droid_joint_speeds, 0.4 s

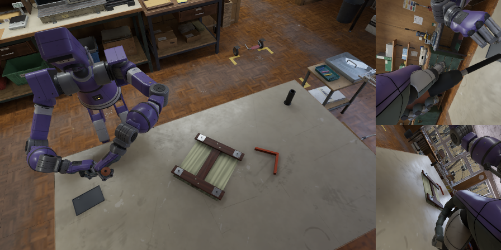R joints 65 34 -23 104 82 -71 -64, 541 -82 158, 42 28 -86, -7 96 28, 0, tips 18 40 106, 20 52 108, 7 44 64, -10 42 57. L joints 117 29 -74 77 96 -45 -62, 681 -2 299, 65 -15 -75, 7 99 -14, 0, tips 65 -96 79, 21 -30 71, 5 -25 64, -11 -25 57. Torso joints 378. Base. Camera 1136 202 1119, -58 19 -79, 37 93 -5

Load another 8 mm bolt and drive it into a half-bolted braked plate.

[-0.04, -0.12, 0.09, -0.23, 0.48, -0.10, -0.91, 0.99, 0.000, 0.000, 0.000, 0.000, 0.000, 0.000, 0.000, 0.000, 0.000, 0.000, 0.000, 0.000, -0.05, -0.03, 0.03, -0.02, 0.07, -0.02, -0.05, 1.00, 0.000, 0.000, 0.000, 0.000, 0.000, 0.000, 0.000, 0.000, 0.000, 0.000, 0.000, 0.000, 0.000, 0.000, 0.000, 0.000]
